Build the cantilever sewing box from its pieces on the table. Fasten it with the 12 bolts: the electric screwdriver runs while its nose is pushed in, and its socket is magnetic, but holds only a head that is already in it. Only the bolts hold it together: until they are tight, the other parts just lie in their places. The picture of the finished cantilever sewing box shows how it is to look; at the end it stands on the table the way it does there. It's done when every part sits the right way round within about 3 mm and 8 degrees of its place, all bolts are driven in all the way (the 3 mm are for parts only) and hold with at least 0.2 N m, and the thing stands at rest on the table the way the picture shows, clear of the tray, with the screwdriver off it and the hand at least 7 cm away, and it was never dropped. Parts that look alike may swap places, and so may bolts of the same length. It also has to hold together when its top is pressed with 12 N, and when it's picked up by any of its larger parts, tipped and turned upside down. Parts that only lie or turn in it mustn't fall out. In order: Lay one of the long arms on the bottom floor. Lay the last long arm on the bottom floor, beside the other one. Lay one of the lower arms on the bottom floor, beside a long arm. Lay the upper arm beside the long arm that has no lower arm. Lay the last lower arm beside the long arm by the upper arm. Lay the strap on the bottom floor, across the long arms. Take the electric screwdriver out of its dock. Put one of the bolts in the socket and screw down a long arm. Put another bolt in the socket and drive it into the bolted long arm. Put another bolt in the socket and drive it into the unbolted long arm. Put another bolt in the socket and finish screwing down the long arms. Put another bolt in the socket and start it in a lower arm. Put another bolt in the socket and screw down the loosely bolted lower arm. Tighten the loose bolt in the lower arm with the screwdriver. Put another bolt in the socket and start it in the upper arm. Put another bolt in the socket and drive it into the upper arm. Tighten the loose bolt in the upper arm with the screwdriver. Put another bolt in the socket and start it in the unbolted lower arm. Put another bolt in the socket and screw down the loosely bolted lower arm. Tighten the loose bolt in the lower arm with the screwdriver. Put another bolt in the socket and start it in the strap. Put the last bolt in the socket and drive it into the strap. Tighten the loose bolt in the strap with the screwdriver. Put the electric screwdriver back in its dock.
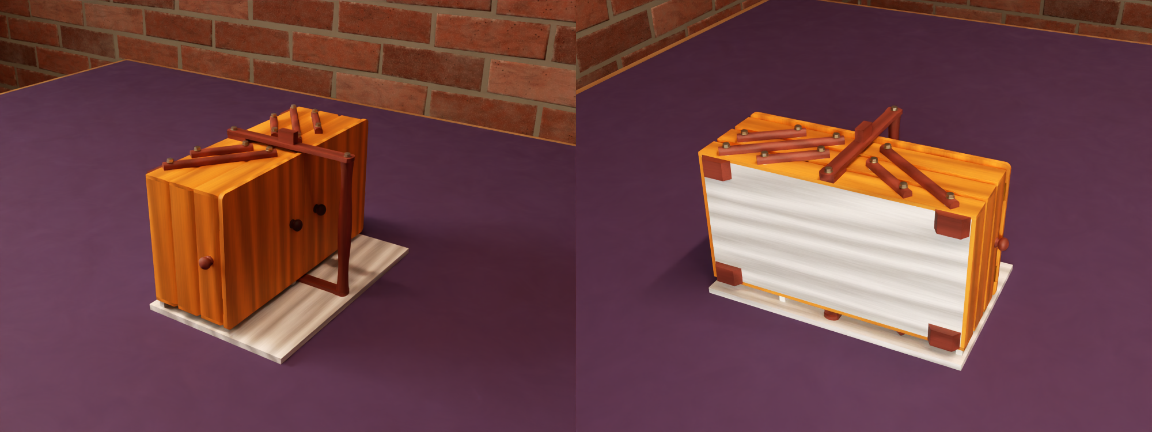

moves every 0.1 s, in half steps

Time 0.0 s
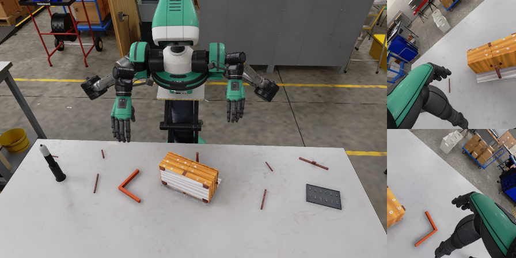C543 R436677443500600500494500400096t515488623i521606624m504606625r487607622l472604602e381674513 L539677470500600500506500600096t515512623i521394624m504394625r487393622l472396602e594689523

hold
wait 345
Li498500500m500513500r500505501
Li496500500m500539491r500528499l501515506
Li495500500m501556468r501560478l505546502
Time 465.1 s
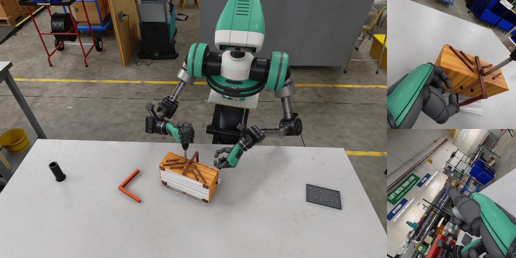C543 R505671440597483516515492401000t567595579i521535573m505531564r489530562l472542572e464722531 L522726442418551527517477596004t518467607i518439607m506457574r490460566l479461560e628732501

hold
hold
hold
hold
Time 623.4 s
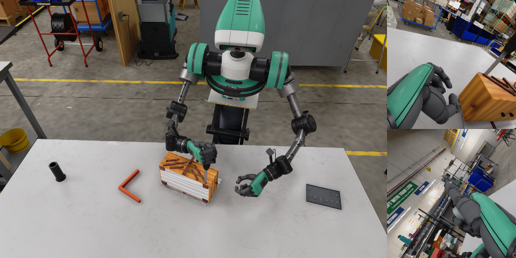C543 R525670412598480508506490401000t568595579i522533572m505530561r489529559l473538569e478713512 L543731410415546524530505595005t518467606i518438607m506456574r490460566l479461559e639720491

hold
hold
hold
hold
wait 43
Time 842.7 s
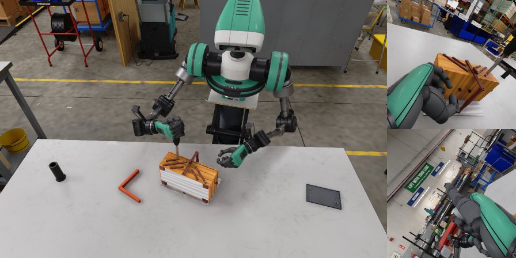C543 R494667448590478537535489407000t567595579i521533570m505530561r489528557l473536568e460716528 L526725444415546524530505595004t518467607i518439608m506457574r490460566l479462559e627738514

R501500502
hold
R501500502
hold
R501500502
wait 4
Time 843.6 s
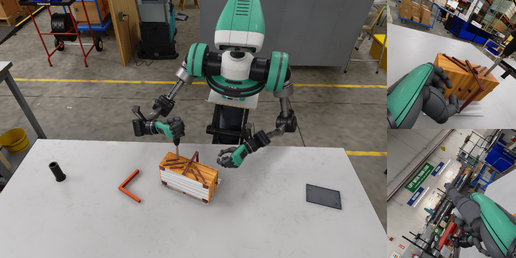C543 R494668448590478537535489407000t567595579i521533570m505530561r489528557l473536568e460716528 L526725444415546524530505595004t518467607i518439608m506457574r490460566l479462559e627738514

hold
hold
hold
hold
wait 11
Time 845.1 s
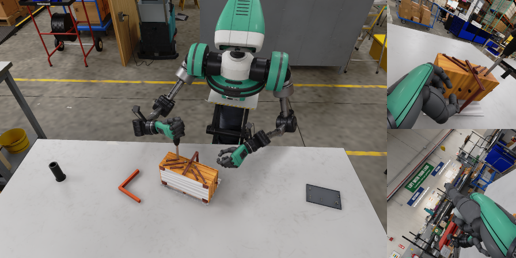C543 R494668448590478537535489407000t567595579i521533570m505530561r489528557l473536568e460716528 L526725444415546524530505595004t518467607i518439608m506457574r490460566l479462559e627738514

hold
hold
hold
hold
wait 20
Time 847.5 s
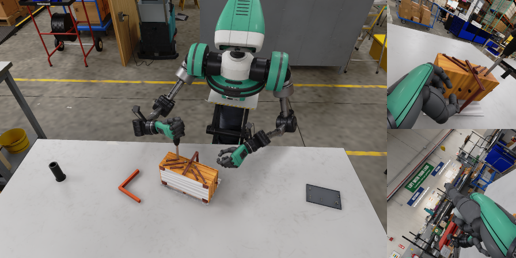C543 R494668448590478537535489407000t567595579i521533570m505530561r489528557l473536568e460716528 L526725444415546524530505595004t518467607i518439608m506457574r490460566l479462559e627738514

hold
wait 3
R500500500
R500502500
R500506500
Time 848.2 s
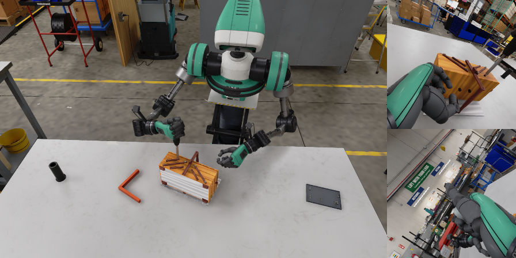C543 R494668448590478537535488407000t567595579i521533570m505530561r489528557l473536568e460716528 L526725444414546524530505595004t518467607i518439608m506457574r490460566l479462559e627738514

R500508500
R502510499
L500500500
hold
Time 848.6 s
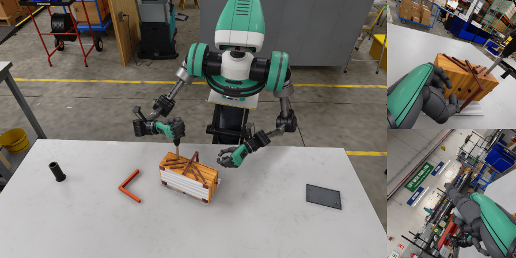C543 R494669448590479537535488407000t567595579i521533570m505530561r489528557l473536568e460716529 L526725444414546524530505595004t518467607i518439608m506457574r490460566l479462559e627738514

R499506498
hold
R499508498
hold
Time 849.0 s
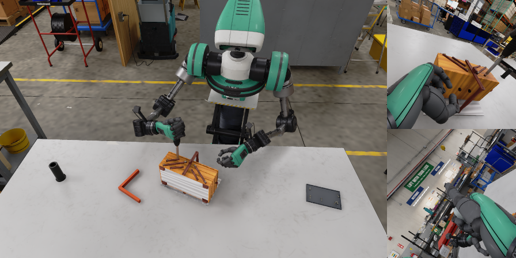C543 R494669448590479537535488407000t567595579i521533570m505530561r489528557l473536568e460716529 L527725444414546524530505595004t518467607i518439608m506457574r490460566l479462559e628738514

hold
hold
R499506498
hold
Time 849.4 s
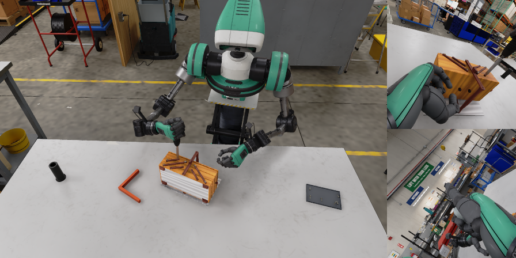C543 R494669448590479537535488407000t567595579i521533570m505530561r489528557l473536568e460716529 L527725444414546524530505595004t518467607i518439608m506457574r490460566l479462559e628738514

hold
hold
hold
hold
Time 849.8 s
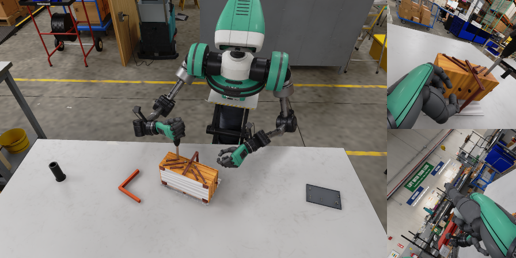C543 R494669448590479537535488407000t567595579i521533570m505530561r489528557l473536568e460716529 L527725444414546524530505595004t518467607i518439608m506457574r490460566l479462559e628738514

R499506498
hold
hold
hold
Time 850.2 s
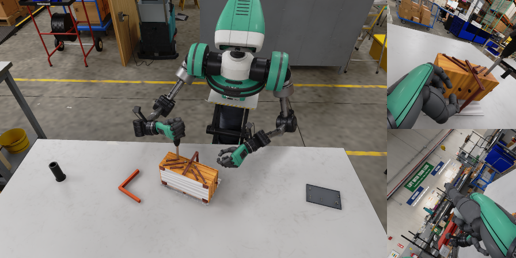C543 R494669448590479537535488407000t567595579i521533570m505530561r489528557l473536568e460716529 L527725444414546524530505595004t518467607i518439608m506457574r490460566l479462559e628738514

hold
hold
hold
hold
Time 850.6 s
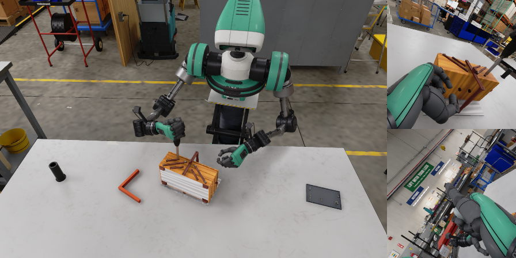C543 R494669448590479537535488407000t567595579i521533570m505530561r489528557l473536568e460716529 L526725444414546524530505595004t518467607i518439608m506457574r490460566l479462559e628738514

hold
hold
hold
hold
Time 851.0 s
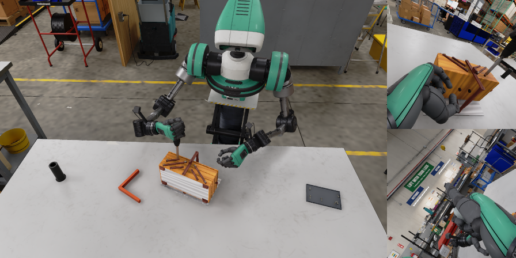C543 R494669448590479537535488407000t567595579i521533570m505530561r489528557l473536568e460716529 L526725444414546524530505595004t518467607i518439608m506457574r490460566l479462559e628738514

hold
hold
hold
hold
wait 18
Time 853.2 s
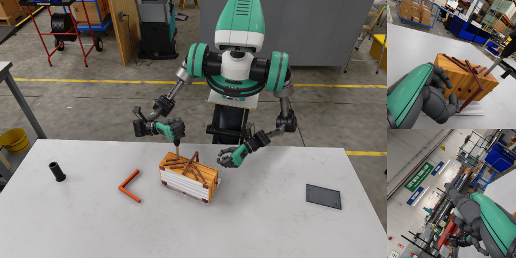C543 R494669448590479537535488407000t567595579i521533570m505530561r489528557l473536568e460716529 L526725444414546524530505595004t518467607i518439608m506457574r490460566l479462559e628738514

hold
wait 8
R499506498
R499508498
R499508498
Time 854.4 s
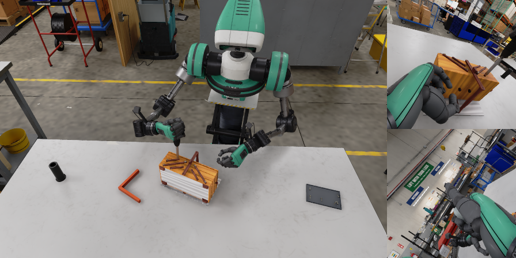C543 R494670448590479537535488407000t567595579i521533570m505530561r489528557l473536568e460717529 L527725444414546524530505595004t518467607i518439608m506457574r490460566l479462559e628738514

R499508498
hold
hold
hold
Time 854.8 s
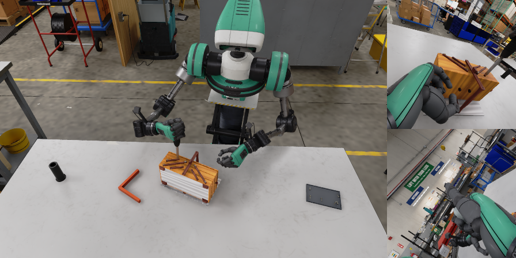C543 R494670448590479537535488407000t567595579i521533570m505530561r489528557l473536568e460717529 L527725444414546524530505595004t518467607i518439608m506457574r490460566l479462559e628738514

hold
hold
R499508498
hold
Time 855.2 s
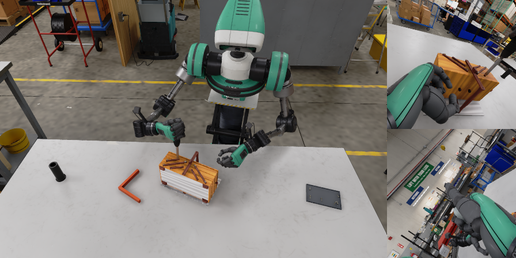C543 R494670448590479537535488407000t567595579i521533570m505530561r489528557l473536568e460717529 L527725444414546524530505595004t518467607i518439608m506457574r490460566l479462559e628738514

hold
Ri500502493r499502496l500501496
hold
hold
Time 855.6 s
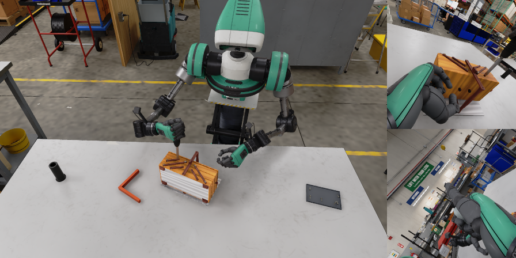C543 R494670448590479537535488407000t567595579i521533570m505530560r489528557l473536568e460717529 L527725444414546524530505595004t518467607i518439608m506457574r490460566l479462559e628738514

hold
hold
hold
hold
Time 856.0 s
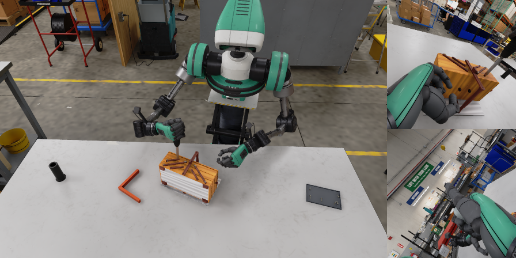C543 R494670448590479537535488407000t567595579i521533570m505530560r489528557l473536568e460717529 L527725444414546524530505595004t518467607i518439608m506457574r490460566l479462559e628738514

hold
hold
hold
hold
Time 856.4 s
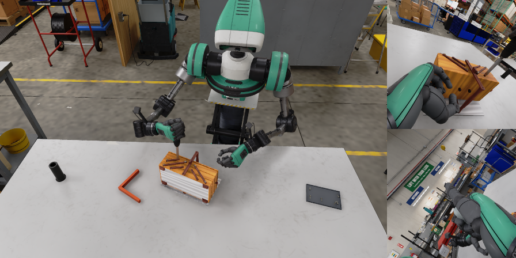C543 R494670448590479537535488407000t567595579i521533570m505530560r489528557l473536568e460717529 L527725444414546524530505595004t518467607i518439608m506457574r490460566l479462559e628738514

hold
hold
hold
hold
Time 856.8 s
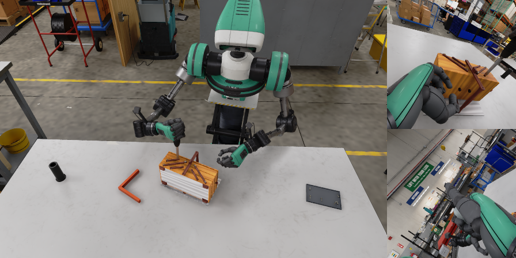C543 R494670448590479537535488407000t567595579i521533570m505530560r489528557l473536568e460717529 L527725444414546524530505595004t518467607i518439608m506457574r490460566l479462559e628738514

hold
hold
hold
hold
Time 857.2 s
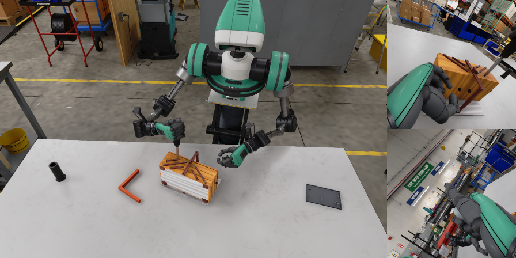C543 R494670448590479537535488407000t567595579i521533570m505530560r489528557l473536568e460717529 L527725444414546524530505595004t518467607i518439608m506457574r490460566l479462559e628738514

hold
hold
hold
hold
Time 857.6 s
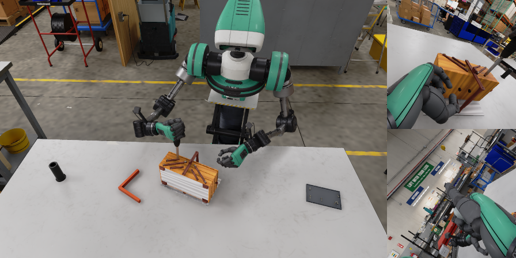C543 R494670448590479537535488407000t567595579i521533570m505530560r489528557l473536568e460717529 L527725444414546524530505595004t518467607i518439608m506457574r490460566l479462559e628738514

hold
hold
hold
hold
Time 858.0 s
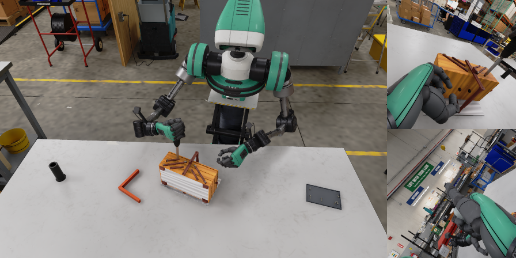C543 R494670448590479537535488407000t567595579i521533570m505530560r489528557l473536568e460717529 L527725444414546524530505595004t518467607i518439608m506457574r490460566l479462559e628738514

hold
hold
hold
hold
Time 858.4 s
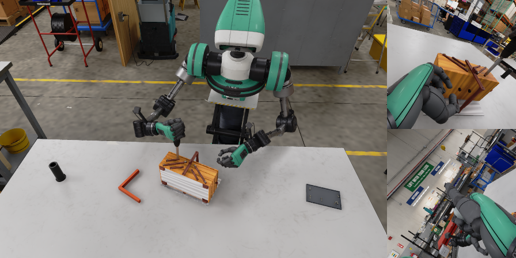C543 R494670448590479537535488407000t567595579i521533570m505530560r489528557l473536568e460717529 L527725444414546524530505595004t518467607i518439608m506457574r490460566l479462559e628738514

hold
hold
hold
hold
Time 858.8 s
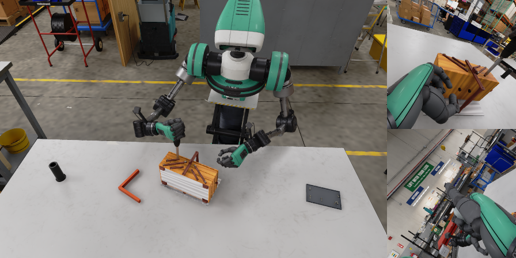C543 R494670448590479537535488407000t567595579i521533570m505530560r489528557l473536568e460717529 L527725444414546524530505595004t518467607i518439608m506457574r490460566l479462559e628738514

hold
hold
hold
hold
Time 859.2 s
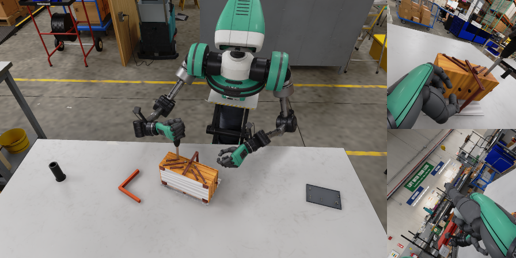C543 R494670448590479537535488407000t567595579i521533570m505530560r489528557l473536568e460717529 L527725444414546524530505595004t518467607i518439608m506457574r490460566l479462559e628738514

hold
hold
hold
hold
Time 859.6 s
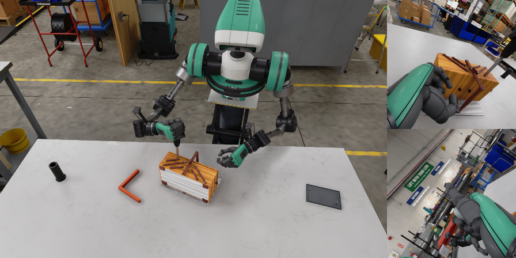C543 R494670448590479537535488407000t567595579i521533570m505530560r489528557l473536568e460717529 L527725444414546524530505595004t518467607i518439608m506457574r490460566l479462559e628738514

hold
hold
hold
hold
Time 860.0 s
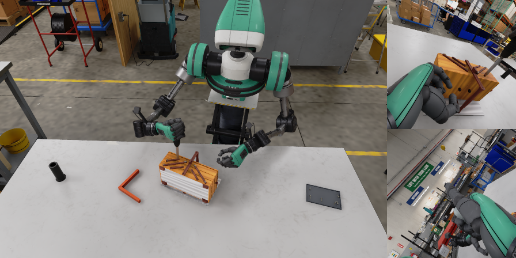C543 R494670448590479537535488407000t567595579i521533570m505530560r489528557l473536568e460717529 L527725444414546524530505595004t518467607i518439608m506457574r490460566l479462559e628738514

hold
hold
hold
hold
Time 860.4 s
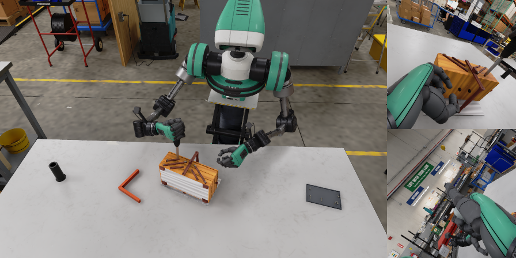C543 R494670448590479537535488407000t567595579i521533570m505530560r489528557l473536568e460717529 L527725444414546524530505595004t518467607i518439608m506457574r490460566l479462559e628738514

hold
hold
hold
hold
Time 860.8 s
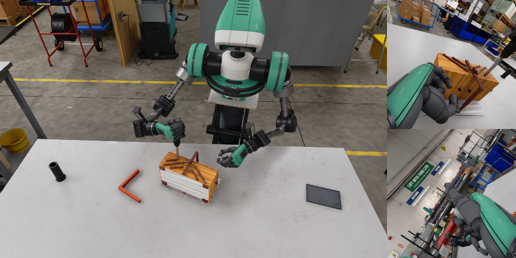C543 R494670448590479537535488407000t567595579i521533570m505530560r489528557l473536568e460717529 L527725444414546524530505595004t518467607i518439608m506457574r490460566l479462559e628738514

hold
hold
hold
hold
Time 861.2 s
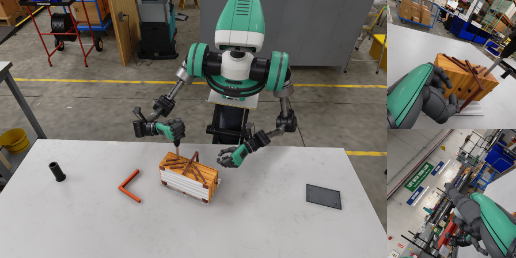C543 R494670448590479537535488407000t567595579i521533570m505530560r489528557l473536568e460717529 L527725444414546524530505595004t518467607i518439608m506457574r490460566l479462559e628738514

hold
hold
hold
hold
